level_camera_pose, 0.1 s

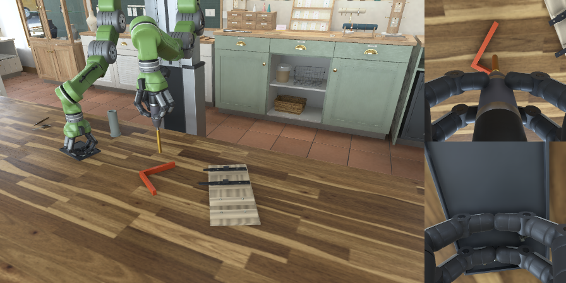R -525 590 1056, -2 100 2, 71 0 71, 0, tips 18 -6 130, 18 6 129, -18 7 129, -18 -7 129. L -184 369 894, 2 100 1, 86 -1 -51, 13, tips 19 15 129, 18 -13 129, -18 -12 128, -18 15 129. Base. Camera 589, -1 46 89, 100 1 0
R369648514498600502571500571000t500500500i500500500m500500500r500500500 L454592474502600501586499449013t500500500i500500500m500500500r500500500 B500500500

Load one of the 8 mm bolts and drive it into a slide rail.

R369647514497600503571500571000t500503498i500496498m500496498r500503498 L454592474502600501586499449000t500499499i501509494m501504498r501490494
